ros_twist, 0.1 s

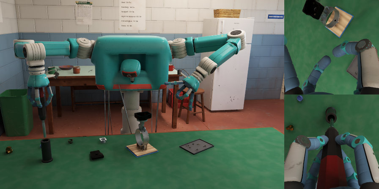R 487 -395 264, 0 3 -100, 100 8 0, 21, tips 0 -16 123, 17 0 123, 0 18 123, -18 0 123. L 368 207 243, 15 -68 -71, -99 -16 -6, 9, tips 0 11 111, 96 0 108, 0 -11 111, -90 0 114. Base. Camera 1522 -62 587, -96 8 -27, 8 100 1

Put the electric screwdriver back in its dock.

right_twist: {linear: {x: -0.010, y: 0.003, z: -0.050}, angular: {x: 0.00, y: 0.00, z: 0.00}}
right_gripper: {position: 0.006}
right_thumb: {thumb_x: 0.000, thumb_y: 0.000, thumb_z: 0.000}
right_index: {index_x: 0.000, index_y: 0.000, index_z: 0.000}
right_middle: {middle_x: 0.000, middle_y: 0.000, middle_z: 0.000}
right_ring: {ring_x: 0.000, ring_y: 0.000, ring_z: 0.000}
left_twist: {linear: {x: 0.000, y: 0.000, z: 0.000}, angular: {x: 0.00, y: 0.00, z: 0.00}}
left_gripper: {position: 0.009}
left_thumb: {thumb_x: 0.000, thumb_y: 0.000, thumb_z: 0.000}
left_index: {index_x: 0.000, index_y: 0.000, index_z: 0.000}
left_middle: {middle_x: 0.000, middle_y: 0.000, middle_z: 0.000}
left_ring: {ring_x: 0.000, ring_y: 0.000, ring_z: 0.000}
cmd_vel: {linear: {x: 0.000, y: 0.000}, angular: {z: 0.00}}
